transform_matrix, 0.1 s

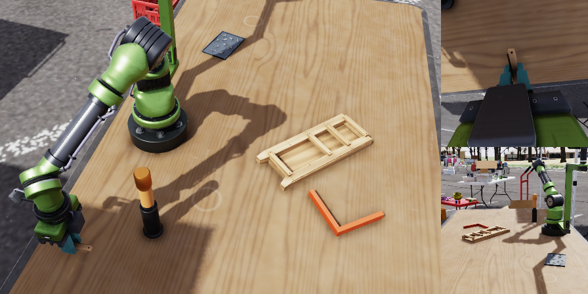R -43 -425 64, 0 0 -100, 6 -100 0, 15. Camera 374 -795 888, -16 65 -74, 97 24 1
matrix: 0.998 0.060 -0.003 -0.043 0.060 -0.998 -0.004 -0.425 -0.003 0.004 -1.000 0.064; gripper: 0.015

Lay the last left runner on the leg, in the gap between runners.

matrix: 1.000 0.016 0.005 -0.040 0.016 -1.000 -0.002 -0.424 0.005 0.002 -1.000 0.111; gripper: 0.007
